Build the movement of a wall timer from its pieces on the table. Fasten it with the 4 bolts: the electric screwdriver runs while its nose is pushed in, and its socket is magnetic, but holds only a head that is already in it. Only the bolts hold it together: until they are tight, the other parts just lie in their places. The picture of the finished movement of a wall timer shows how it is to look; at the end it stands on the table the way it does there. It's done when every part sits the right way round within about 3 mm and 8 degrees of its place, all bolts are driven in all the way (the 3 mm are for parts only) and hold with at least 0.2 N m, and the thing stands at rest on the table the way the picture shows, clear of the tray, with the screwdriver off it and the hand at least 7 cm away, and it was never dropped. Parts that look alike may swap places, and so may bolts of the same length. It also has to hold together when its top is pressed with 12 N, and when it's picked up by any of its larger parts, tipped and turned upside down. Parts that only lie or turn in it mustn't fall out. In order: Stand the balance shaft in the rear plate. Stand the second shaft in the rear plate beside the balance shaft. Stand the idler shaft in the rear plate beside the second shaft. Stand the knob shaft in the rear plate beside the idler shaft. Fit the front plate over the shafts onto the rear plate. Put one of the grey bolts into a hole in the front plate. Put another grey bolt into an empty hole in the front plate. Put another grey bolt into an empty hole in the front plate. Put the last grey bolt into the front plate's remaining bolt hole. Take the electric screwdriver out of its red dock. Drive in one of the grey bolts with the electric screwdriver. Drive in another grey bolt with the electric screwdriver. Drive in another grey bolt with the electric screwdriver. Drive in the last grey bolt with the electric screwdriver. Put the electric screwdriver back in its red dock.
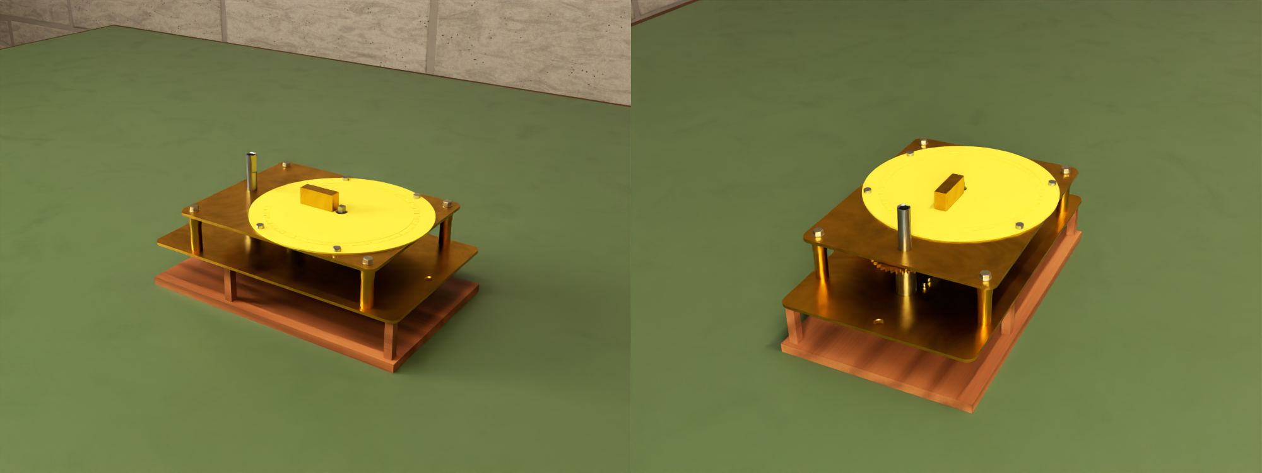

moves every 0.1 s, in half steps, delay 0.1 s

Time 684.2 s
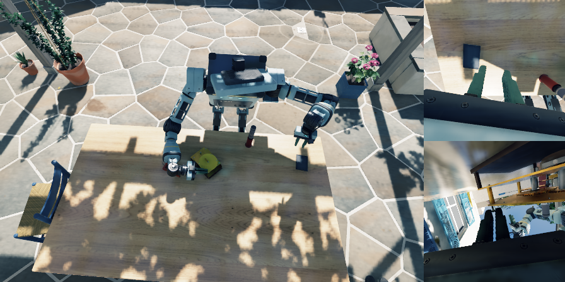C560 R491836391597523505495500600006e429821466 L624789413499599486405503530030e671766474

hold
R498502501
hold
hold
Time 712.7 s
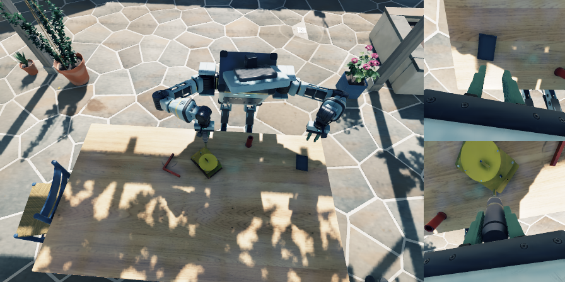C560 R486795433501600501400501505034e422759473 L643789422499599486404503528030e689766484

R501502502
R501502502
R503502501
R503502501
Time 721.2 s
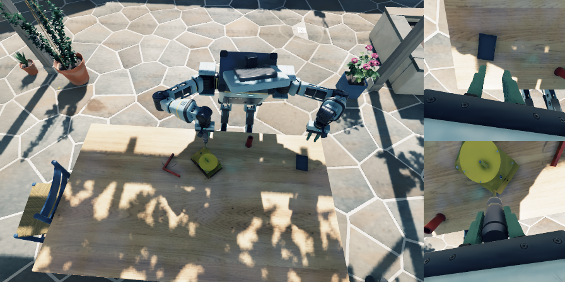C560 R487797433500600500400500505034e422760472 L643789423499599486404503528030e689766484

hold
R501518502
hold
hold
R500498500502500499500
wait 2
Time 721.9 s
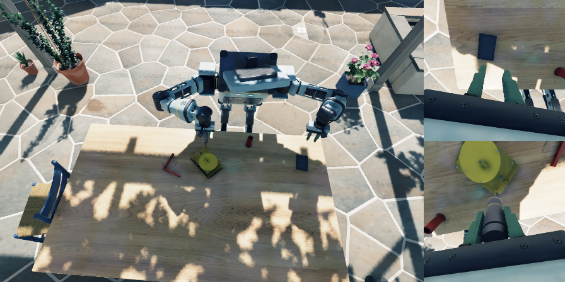C560 R487796433500600500400500505034e422760472 L643789423499599486404503528030e689766484

hold
hold
hold
R500506500503500498500
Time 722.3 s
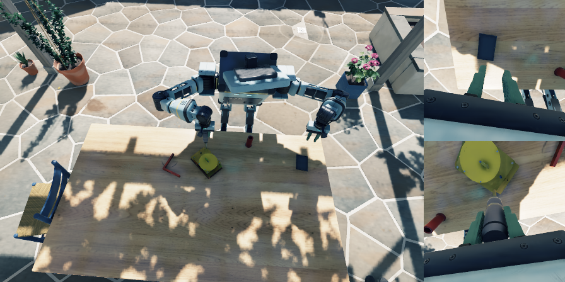C560 R487796433500600500400500505034e422760472 L643789423499599486404503528030e689766484

R499508498
R501506497
R502500499
R502498499
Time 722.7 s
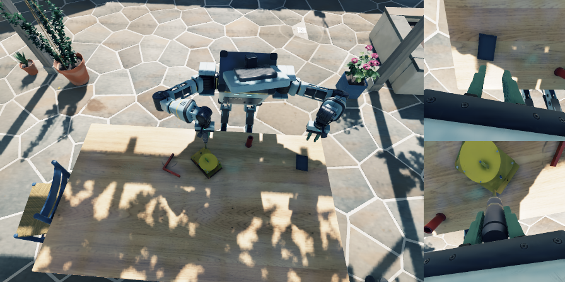C560 R487796433500600501400500505034e423760472 L643789423499599486404503528030e689766484

R500496500
R501498502
R499502503
hold
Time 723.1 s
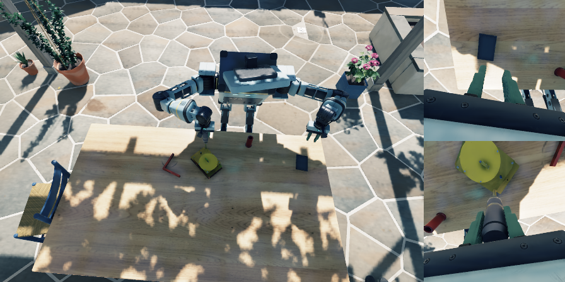C560 R487796433500600501400500505034e422760472 L643789422499599486404503528030e689766484

R500502500
R501504497
hold
R502504496
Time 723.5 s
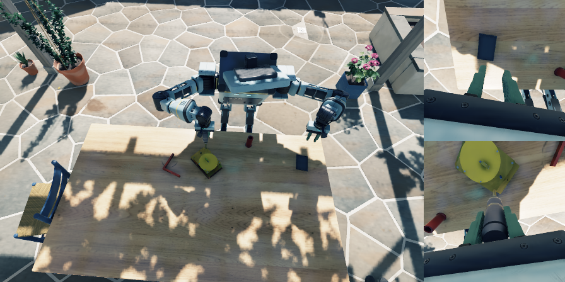C560 R486796433500600501400500505034e423760472 L643789423499599486404503528030e689766484

R503502498
R504502500
R505504504
R503504505
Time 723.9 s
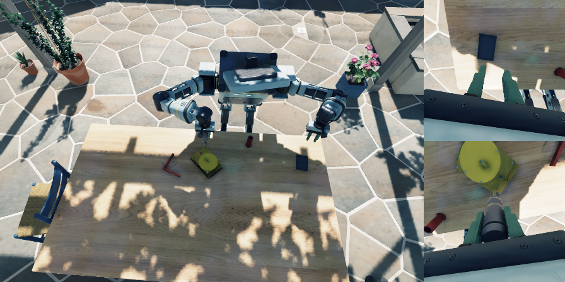C560 R487796433499600501400499505034e423760471 L643789423499599486404503528030e689766484

R500504504
R498504504
hold
R497504502
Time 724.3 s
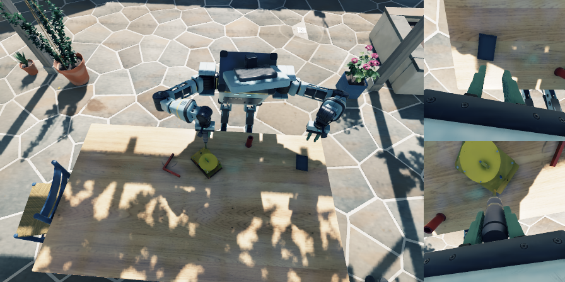C560 R487796433500600500400500505034e422760472 L643789423499599486404503528030e689766484

R497504499
R498506497
R500506496
R501506497
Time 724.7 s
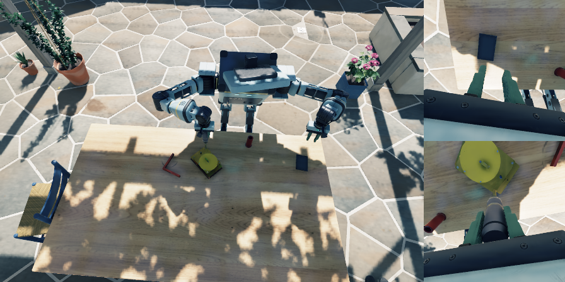C560 R486796433501600501400501505034e422761472 L643789423499599486404503528030e689766484

R503506498
R504506500
R504506502
hold
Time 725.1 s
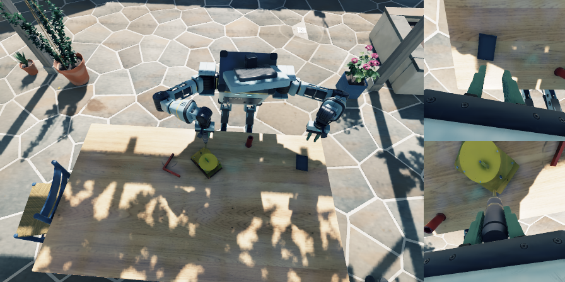C560 R487796433500600501400500505034e423760472 L643789423499599486404503528030e689766484

R502504503
R499504503
hold
R500506500
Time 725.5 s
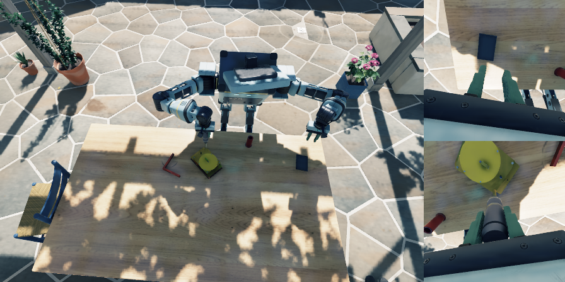C560 R487796433500600500400500505034e422760472 L643789423499599486404503528030e689766484

R502508499
hold
hold
hold
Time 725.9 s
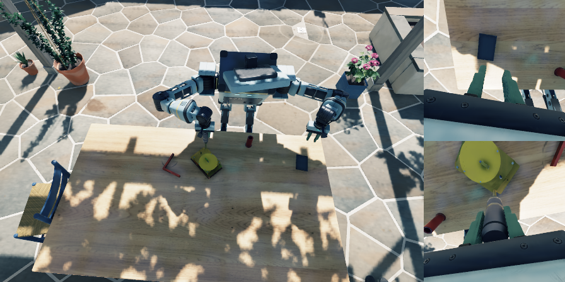C560 R487797433500600501400500505034e423761472 L643789423499599486404503528030e689766484

hold
hold
hold
R500508500
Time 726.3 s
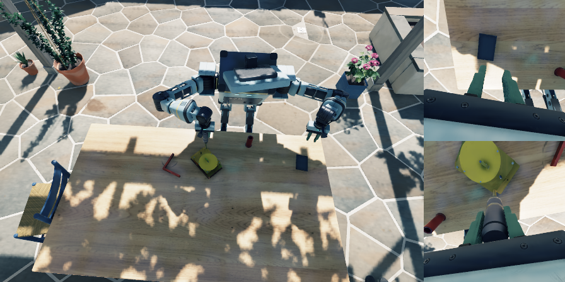C560 R487797433500600501400500505034e423761472 L643789423499599486404503528030e689766484

R500510500
hold
R500510500
R500512500
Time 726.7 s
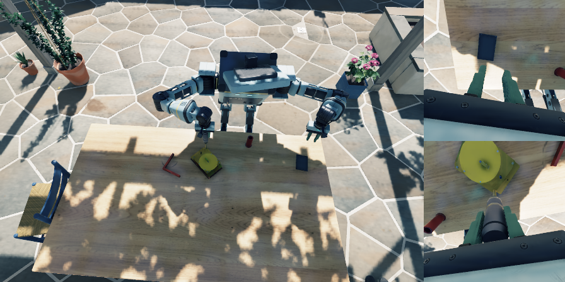C560 R487797433500600501400500505034e423761472 L643789423499599486404503528030e689766484

R500514500
R502514499
R502516499
hold
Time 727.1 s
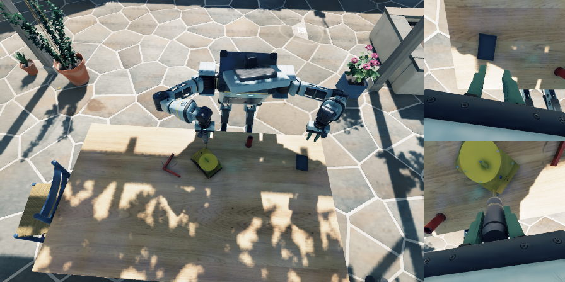C560 R487797433500600501400500505034e423761472 L643789423499599486404503528030e689766484

hold
hold
R500518500
hold
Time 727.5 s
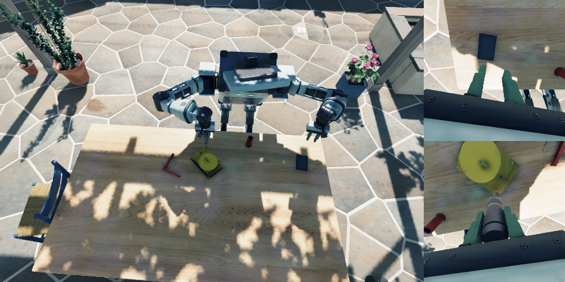C560 R487797433500600501400500505034e423761472 L643789423499599486404503528030e689766484

R501518502
R500498500
hold
hold
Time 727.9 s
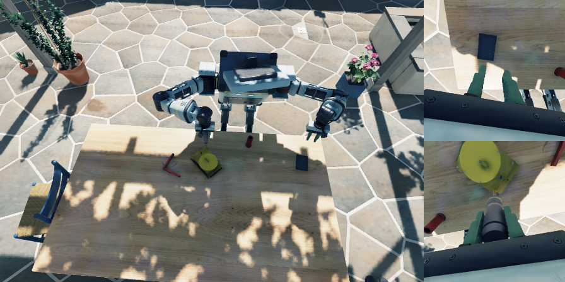C560 R487796433500600501400500505034e423761472 L643789423499599486404503528030e689766484

hold
hold
hold
R501506502
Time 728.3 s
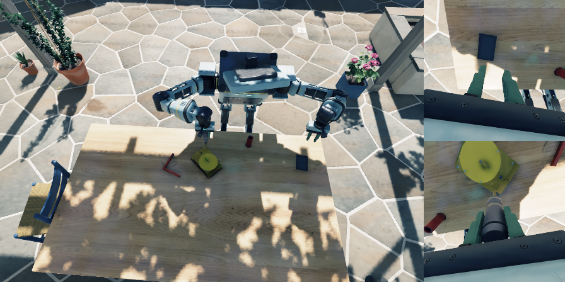C560 R487796433500600501400500505034e423761472 L643789423499599486404503528030e689766484

hold
R500506500
R498502501
R498498501
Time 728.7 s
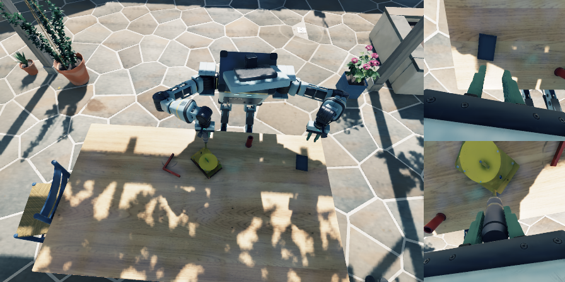C560 R487796433500600501400500505034e423761472 L643789423499599486404503528030e689766484

R499496503
hold
R500500500
R501502497
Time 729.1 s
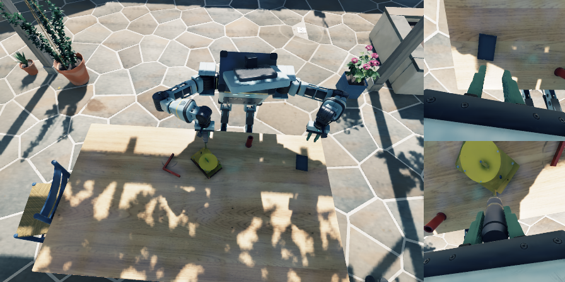C560 R487796433501600500400501505034e422761472 L643789422499599486404503528030e689766484

hold
R502502499
R503502501
R503504501
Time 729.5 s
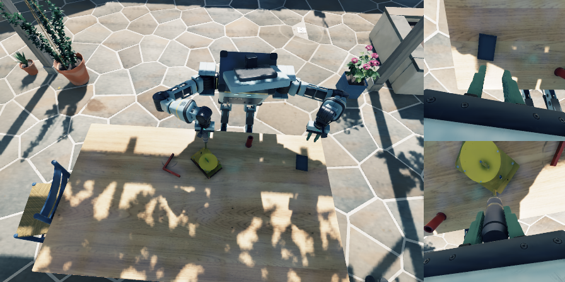C560 R487796433500600501400500505034e423761472 L643789423499599486404503528030e689766484

R502504503
hold
R499502503
R497502502
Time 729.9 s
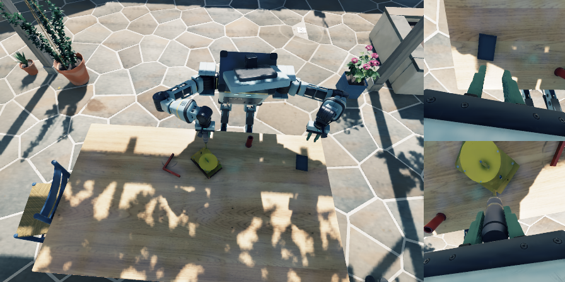C560 R487796433500600500400500505034e423761472 L643789423499599486404503528030e689766484

R496502500
R496502498
R498502497
R501504497
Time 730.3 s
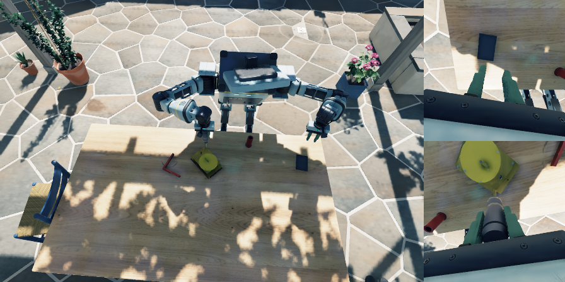C560 R486796433501600501400501505034e422761472 L643789423499599486404503528030e689766484

R503504498
R503504501
R504504502
R502504503
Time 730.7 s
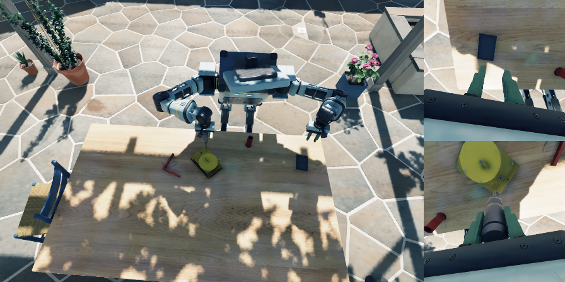C560 R487796433500600501400500505034e423761472 L643789423499599486404503528030e689766484

R500504504
hold
R497504502
hold
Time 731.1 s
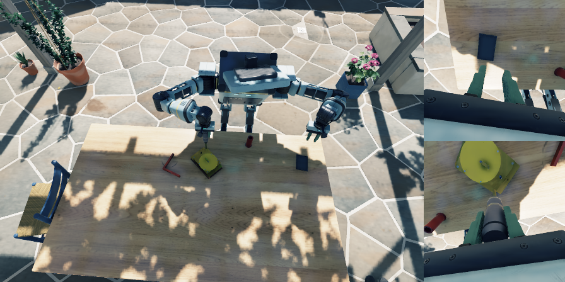C560 R487796433500600500400500505034e422761472 L643789423499599486404503528030e689766484

R498506501
R500506500
hold
hold
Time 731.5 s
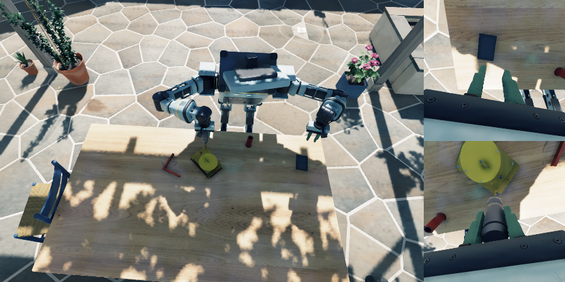C560 R487796433501600500400501505034e422761472 L643789423499599486404503528030e689766484

R501506502
hold
hold
hold
hold
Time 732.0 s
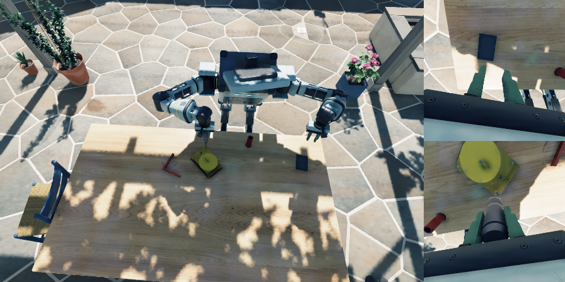C560 R487796433500600500400500505034e422761472 L643789423499599486404503528030e689766484

hold
hold
R500506500
R500510500
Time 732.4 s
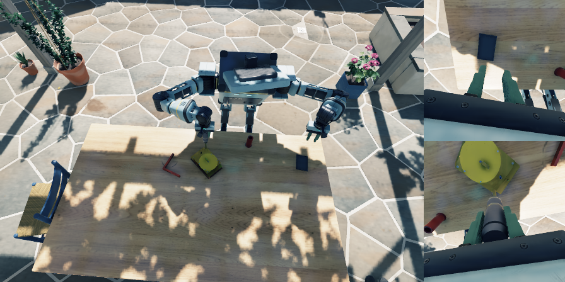C560 R487796433500600500400500505034e422761472 L643789423499599486404503528030e689766484

R500512500
R500512500
R500514500
hold
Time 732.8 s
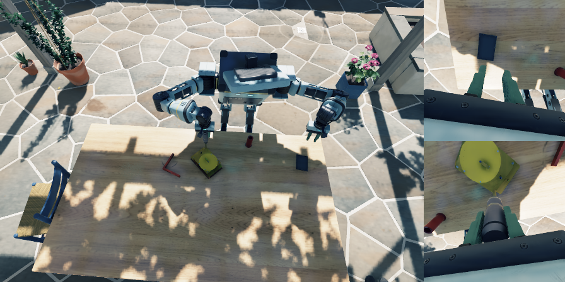C560 R487797433500600501400500505034e422761472 L643789423499599486404503528030e689766484

R500516500
hold
R500518500
hold
